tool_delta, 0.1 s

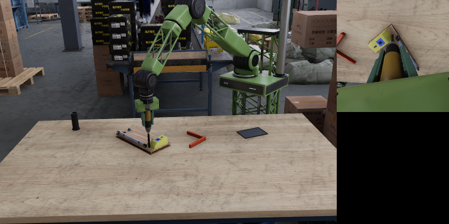R -128 693 1594, -1 100 3, -93 0 -38, 34. Base. Camera 845, -1 37 93, 100 3 0

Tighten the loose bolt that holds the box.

R500500500500500500490 B500500500
